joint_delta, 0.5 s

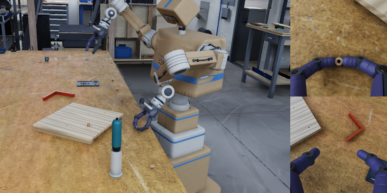R joints 155 49 -116 122 -77 15 -109, 426 -321 1049, 53 0 -85, 0 -100 0, 70, tips 0 -44 146, 0 43 147. L joints 102 13 -128 128 -71 -55 -68, 418 177 764, 66 -6 -75, -9 -100 0, 9, tips 0 14 129, 0 -12 129. Torso joints 385. Base. Camera 1151 1299 1440, -53 -77 -35, -83 55 5

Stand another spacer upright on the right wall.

R500500500500500500500501i500500500 L518498508514485517519491t500498499i500504498 B500500500
